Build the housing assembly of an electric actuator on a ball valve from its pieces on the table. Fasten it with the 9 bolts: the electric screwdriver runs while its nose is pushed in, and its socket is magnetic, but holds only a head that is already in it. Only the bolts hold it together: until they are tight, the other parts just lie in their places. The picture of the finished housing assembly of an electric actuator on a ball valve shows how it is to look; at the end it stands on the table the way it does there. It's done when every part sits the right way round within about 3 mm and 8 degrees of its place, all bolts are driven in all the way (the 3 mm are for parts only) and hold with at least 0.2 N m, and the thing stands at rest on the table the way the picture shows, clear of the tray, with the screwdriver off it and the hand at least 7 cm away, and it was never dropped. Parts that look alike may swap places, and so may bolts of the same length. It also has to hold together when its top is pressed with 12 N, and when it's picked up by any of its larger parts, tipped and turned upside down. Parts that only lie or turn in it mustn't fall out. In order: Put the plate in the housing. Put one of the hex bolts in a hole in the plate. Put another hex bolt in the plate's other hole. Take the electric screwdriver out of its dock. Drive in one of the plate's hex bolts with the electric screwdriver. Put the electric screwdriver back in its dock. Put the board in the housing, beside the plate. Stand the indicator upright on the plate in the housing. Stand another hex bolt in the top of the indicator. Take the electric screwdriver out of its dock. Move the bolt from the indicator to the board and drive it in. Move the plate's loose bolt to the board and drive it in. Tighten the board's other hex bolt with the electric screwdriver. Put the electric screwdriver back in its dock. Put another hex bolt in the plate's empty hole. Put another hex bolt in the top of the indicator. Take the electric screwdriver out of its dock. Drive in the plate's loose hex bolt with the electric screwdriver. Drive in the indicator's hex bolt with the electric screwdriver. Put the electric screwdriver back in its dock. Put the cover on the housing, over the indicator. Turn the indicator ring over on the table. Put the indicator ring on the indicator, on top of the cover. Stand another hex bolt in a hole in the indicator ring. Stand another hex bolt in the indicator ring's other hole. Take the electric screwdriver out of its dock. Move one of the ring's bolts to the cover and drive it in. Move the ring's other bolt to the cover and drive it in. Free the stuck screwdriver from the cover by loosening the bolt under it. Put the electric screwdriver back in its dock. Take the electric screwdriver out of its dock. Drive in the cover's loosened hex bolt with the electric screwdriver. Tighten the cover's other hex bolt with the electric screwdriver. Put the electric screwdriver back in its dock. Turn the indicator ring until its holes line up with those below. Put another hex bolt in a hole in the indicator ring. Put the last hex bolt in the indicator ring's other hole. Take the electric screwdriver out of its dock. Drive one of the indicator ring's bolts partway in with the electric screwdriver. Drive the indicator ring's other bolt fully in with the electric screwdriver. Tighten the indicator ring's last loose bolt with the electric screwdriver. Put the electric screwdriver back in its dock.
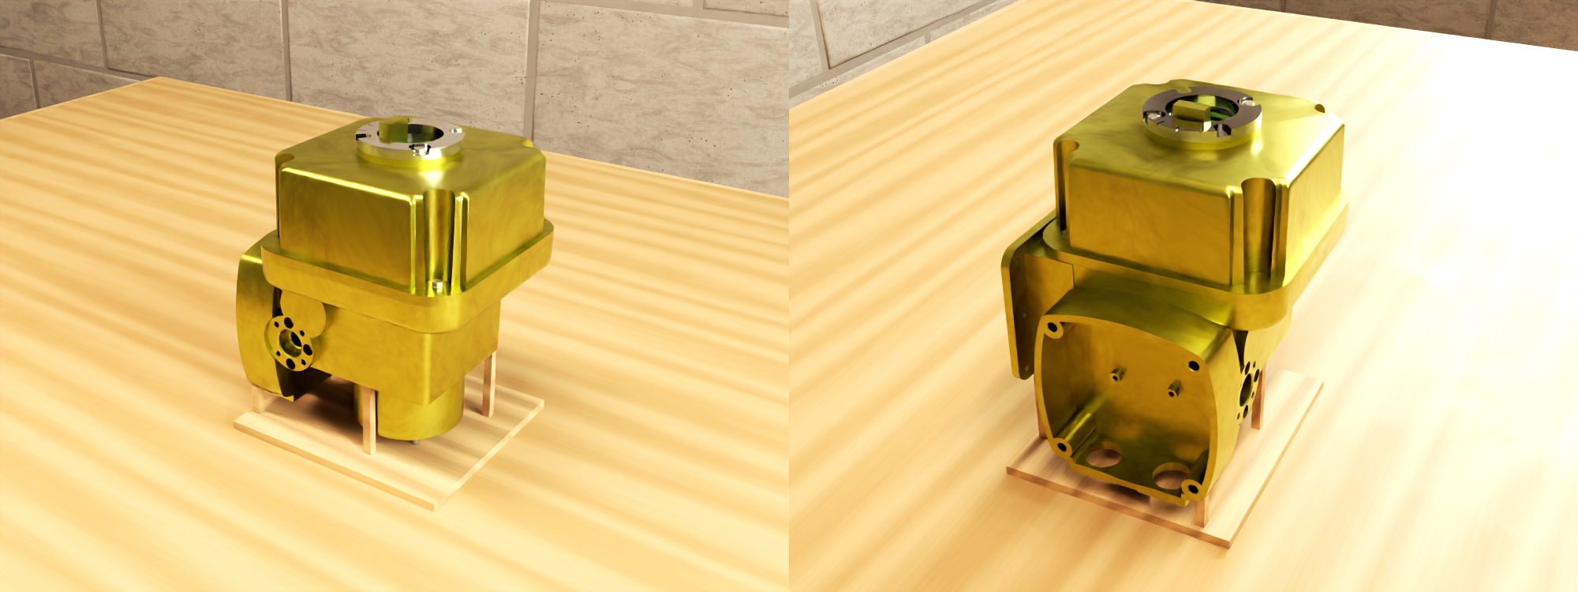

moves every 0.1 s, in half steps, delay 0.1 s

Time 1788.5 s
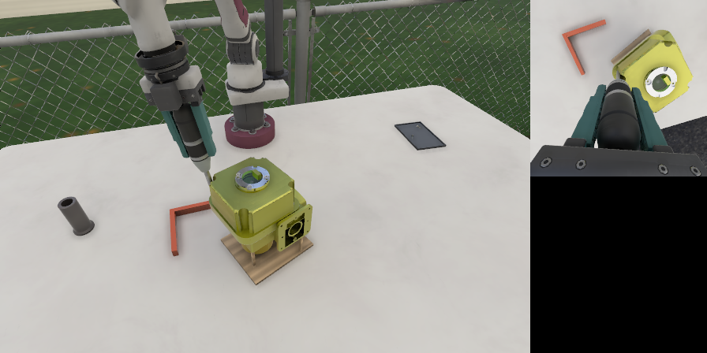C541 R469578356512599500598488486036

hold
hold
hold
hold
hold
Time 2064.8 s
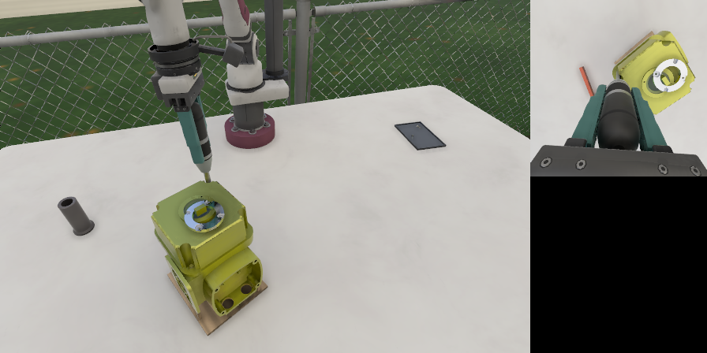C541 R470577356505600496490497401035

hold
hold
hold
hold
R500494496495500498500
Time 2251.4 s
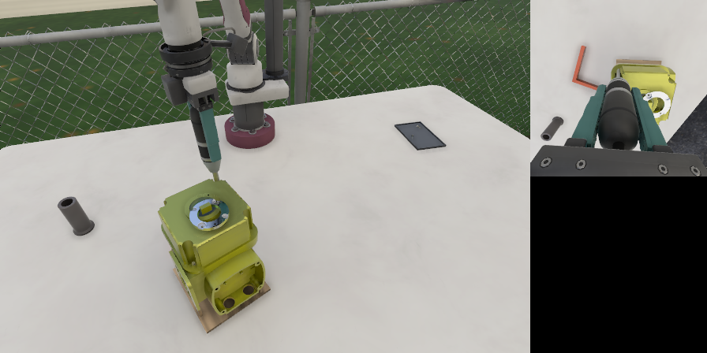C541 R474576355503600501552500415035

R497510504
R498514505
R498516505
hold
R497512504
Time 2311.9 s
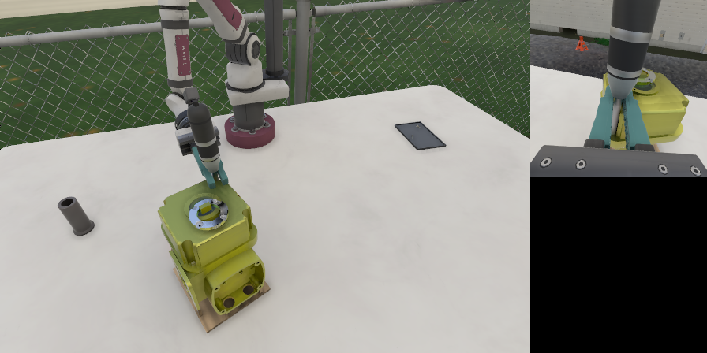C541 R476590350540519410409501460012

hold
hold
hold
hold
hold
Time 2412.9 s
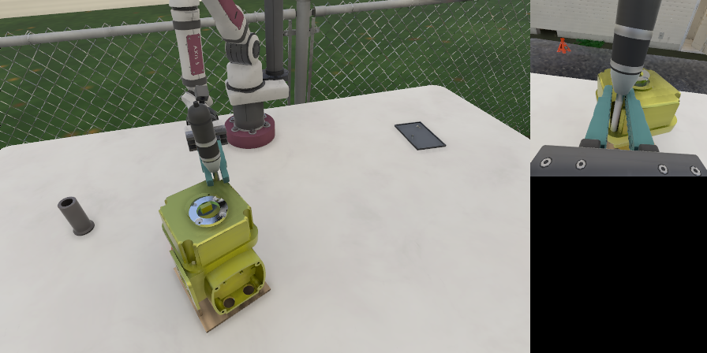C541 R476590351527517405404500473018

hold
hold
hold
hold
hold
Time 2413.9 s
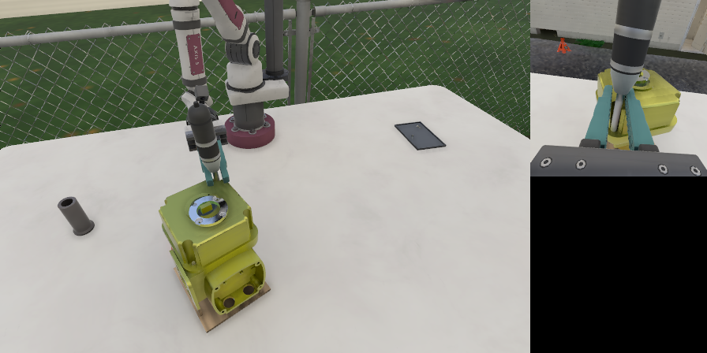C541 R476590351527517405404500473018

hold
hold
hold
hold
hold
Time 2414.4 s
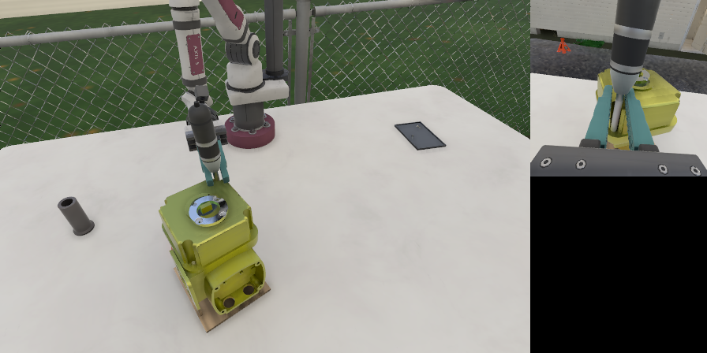C541 R476590351527517405404500473017

hold
hold
hold
hold
hold
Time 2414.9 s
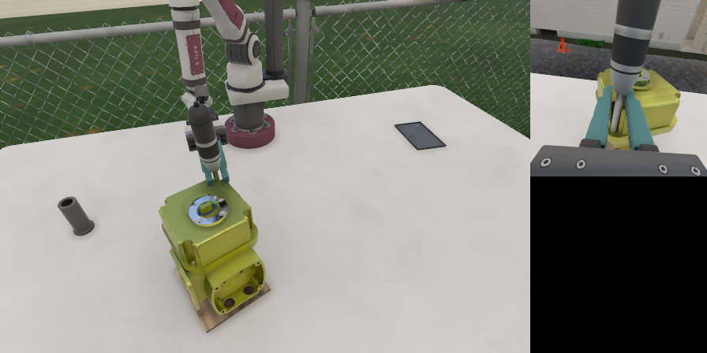C541 R476590351527517405404500473017

hold
hold
hold
hold
hold
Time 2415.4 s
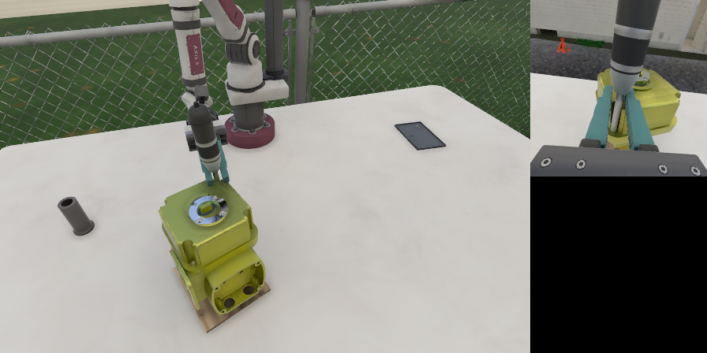C541 R476590351527518405404500473018

hold
hold
hold
hold
hold
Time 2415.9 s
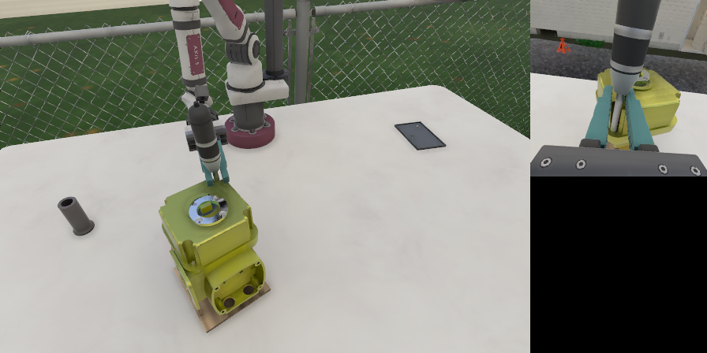C541 R476590351527518405404500473017

hold
hold
hold
hold
hold
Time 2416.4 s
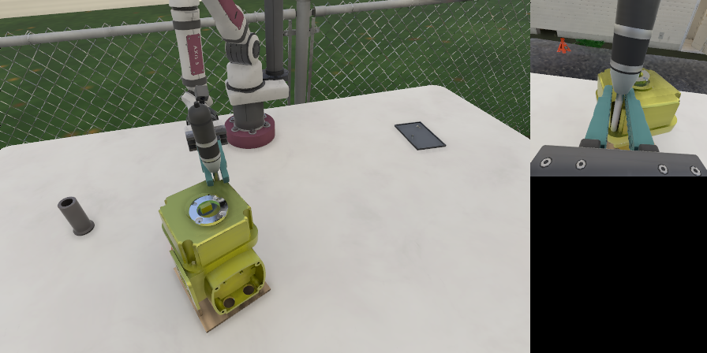C541 R476590351527517405404500473018

hold
hold
hold
hold
hold
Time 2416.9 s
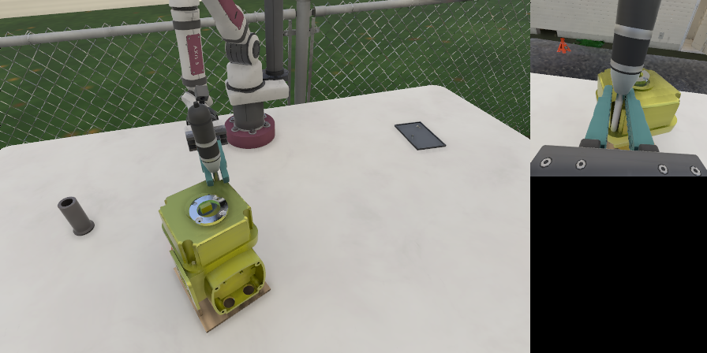C541 R476590351527517405404500473017

hold
hold
hold
hold
hold
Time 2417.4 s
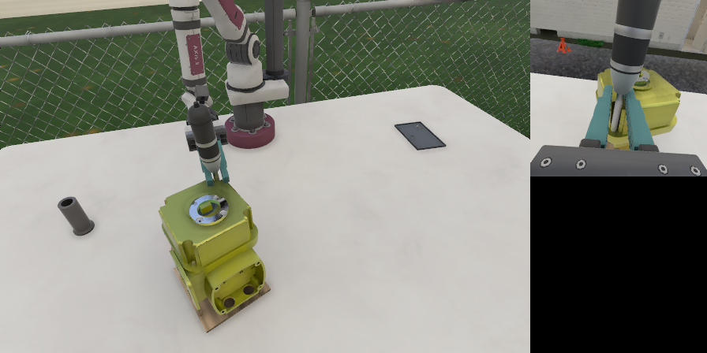C541 R476590351527518405404500473017

hold
hold
R499504503502500499500
R497502504502502499500
R497500504500504500500
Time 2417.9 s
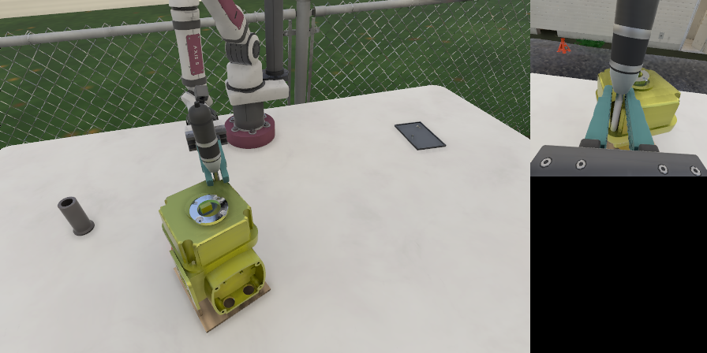C541 R475590351526517405404500473017

R497500504500504500500
R497498504500504500500
R496498502
R496498502500502500500
hold
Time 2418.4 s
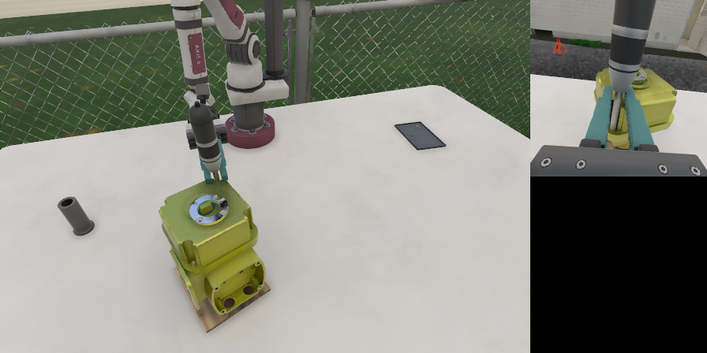C541 R475589352524517404403500476018

hold
hold
hold
hold
hold
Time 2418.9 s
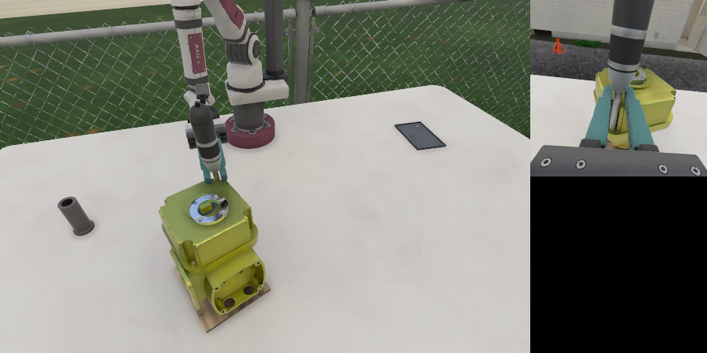C541 R475589352524517404403500476018

hold
hold
hold
hold
hold
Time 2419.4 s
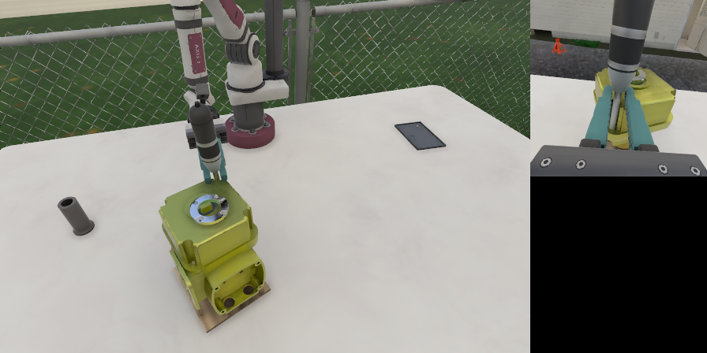C541 R475589352524517404403500476018

R500500500499500498482
hold
R500500500500500500500
hold
hold
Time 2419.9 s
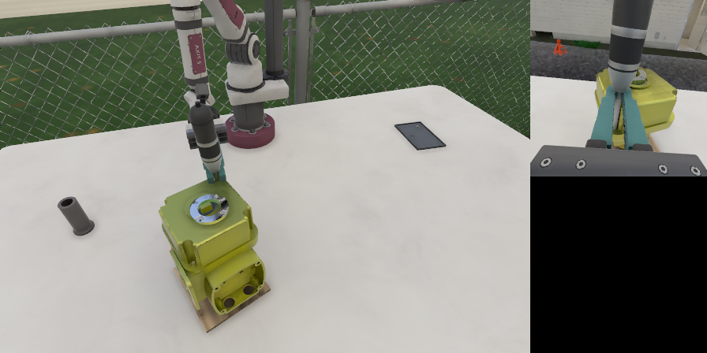C541 R475589352524517404403501476010

hold
hold
hold
hold
hold
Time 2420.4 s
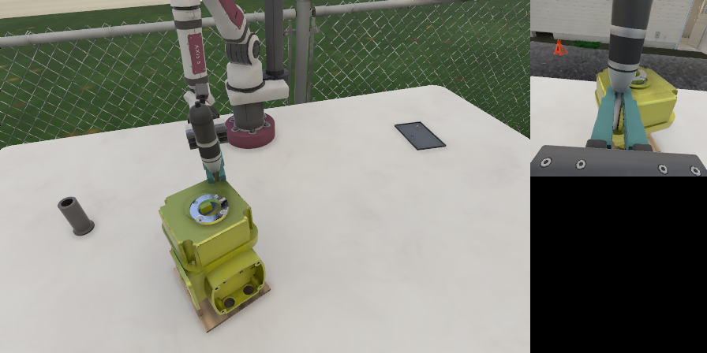C541 R475589352524517404403502476010

hold
hold
R499500498497496504500
R502500499497488504500
R502500499500480504500
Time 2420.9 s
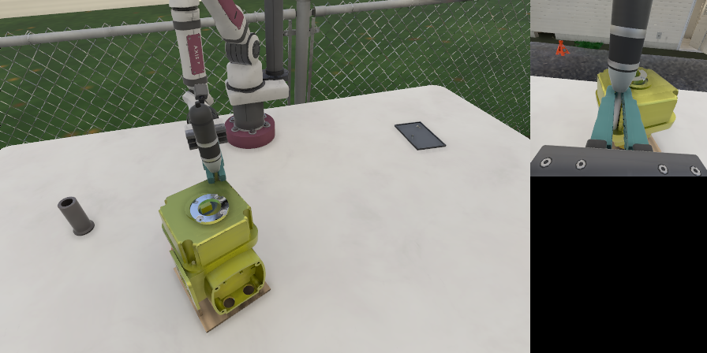C541 R475589352528516405404502472010

R502500499500478504500
R502500499497478504500
R502500499497478504500
R502500499497476504500
R502500499497476504500
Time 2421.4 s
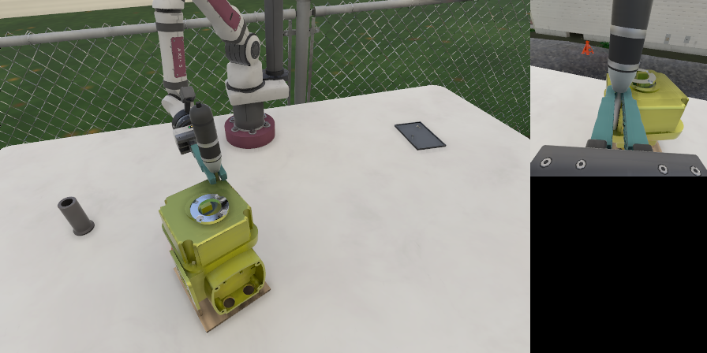C541 R476589352548516414413502452010

R502500499498482505500
hold
hold
R499500498499500503500
hold
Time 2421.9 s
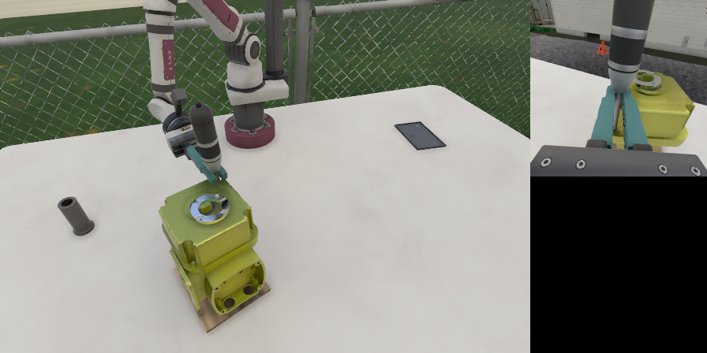C541 R476589352555517418417502444010

R500500500497500504500
hold
hold
hold
hold
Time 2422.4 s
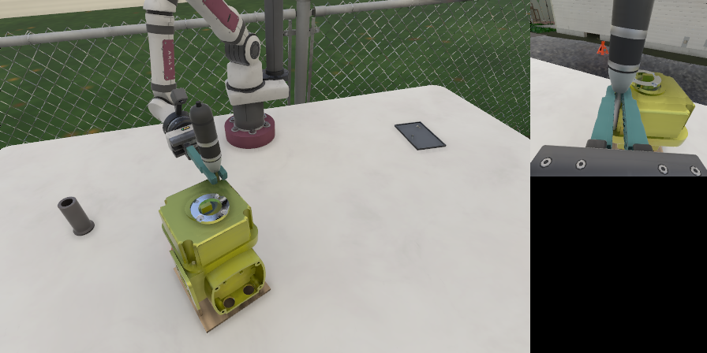C541 R476589353555517418417502444010

hold
hold
R501500497497492504500
R502500499497482504500
R502500499497476504500
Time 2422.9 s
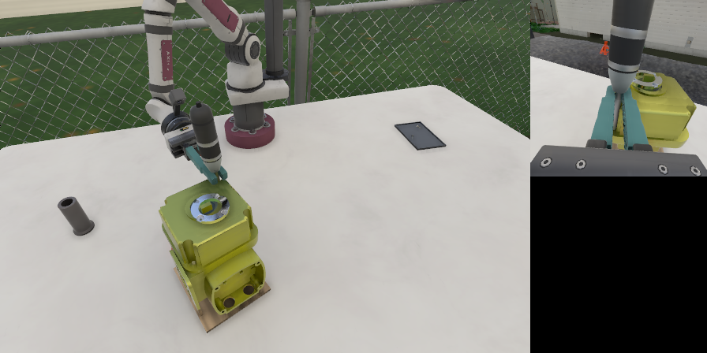C541 R477589353560516422421502439010

R502500499497476504500
R503500501497476504500
R503500501497478504500
R502498499497478504500
R503498501497478504500
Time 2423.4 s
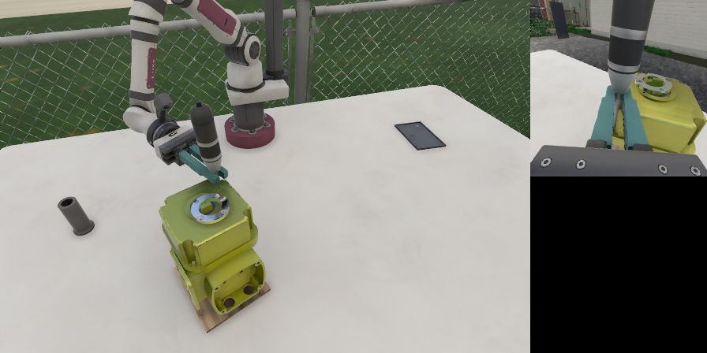C541 R477589353576517437436502423010

R500498500497486504500
hold
hold
R499498498496500502500
hold
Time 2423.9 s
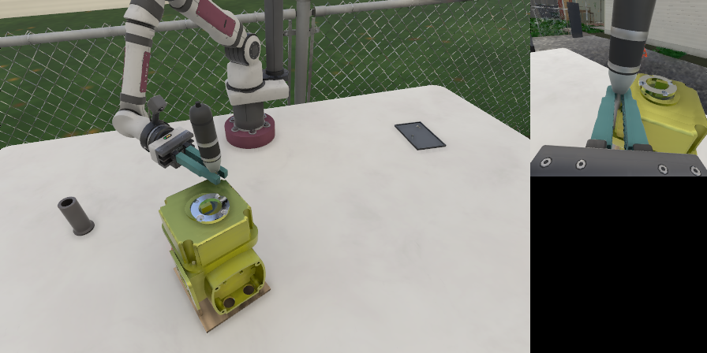C541 R477589353580517443441502419010

hold
hold
hold
hold
hold
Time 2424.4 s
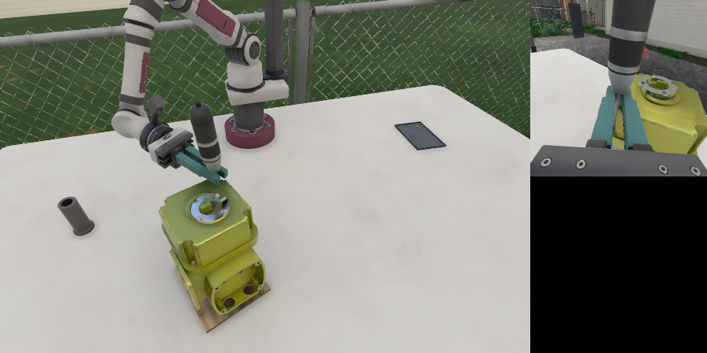C541 R477589353580517442441502419010

hold
R502500499496498502500
R502500499496490502500
R501500502496482502500
R501500502496478502500
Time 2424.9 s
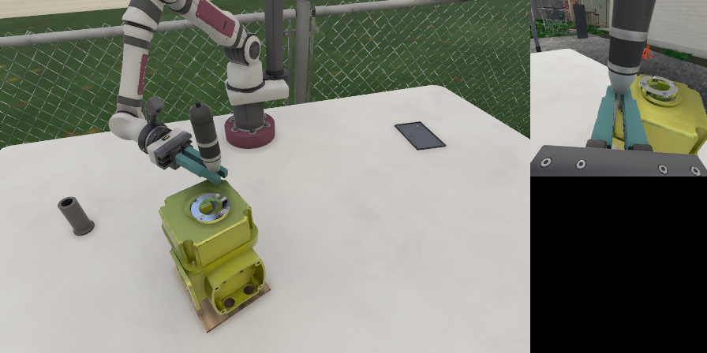C541 R478589354584516448447502415010

R501500502496476502500
R503500501496476502500
R503500501496478502500
R503500501496478502500
R501500502496480502500
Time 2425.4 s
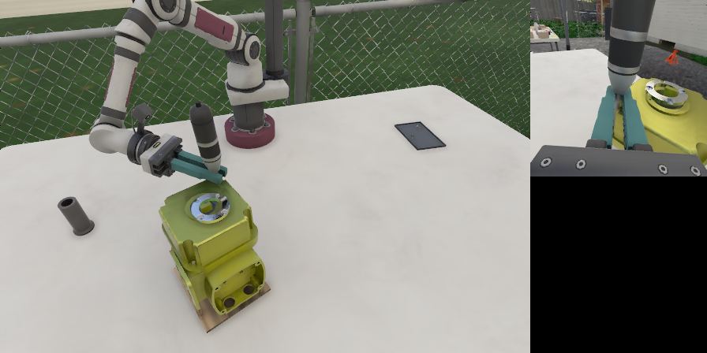C541 R478589354593516468467502406010

R503500501495488503500
R502500499496496502500
hold
R502500499496500502500
hold
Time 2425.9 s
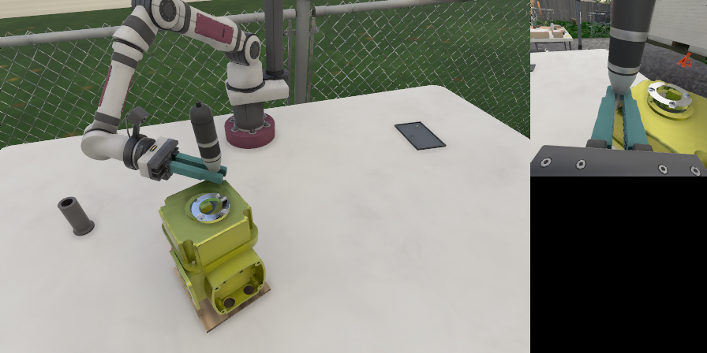C541 R478589355595516473472502404010

hold
hold
hold
hold
hold
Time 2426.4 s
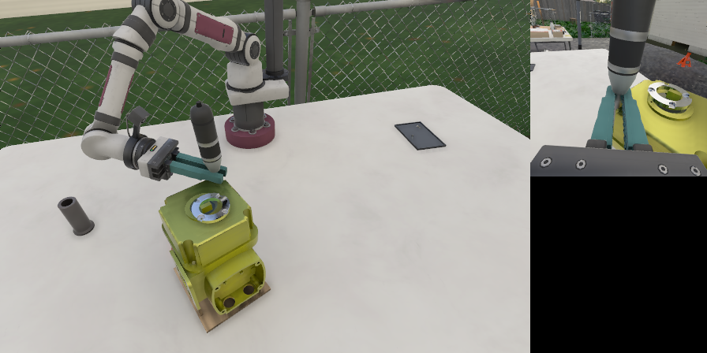C541 R478589355595516473472502404010

hold
R500500500496500502515
R500500500496500502508
hold
hold
